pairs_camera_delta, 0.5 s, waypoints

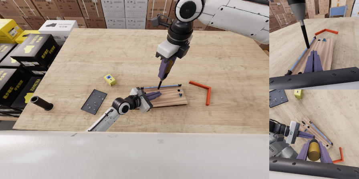R 134 -76 480, 0 51 86, 74 -58 35, 34. L 140 27 621, 77 -18 61, 52 73 -44, 2. Base. Camera 592, 0 -52 -86

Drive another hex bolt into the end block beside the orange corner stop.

R: position x=+17 y=+12 z=+4 rotation rx=-0.3 ry=+6.1 rz=+9.2 grip=-10 | L: position x=+0 y=+0 z=+0 rotation rx=+0.0 ry=+0.0 rz=+0.1 grip=+1 | base forward=+0 left=+0 turn_left=+0.0
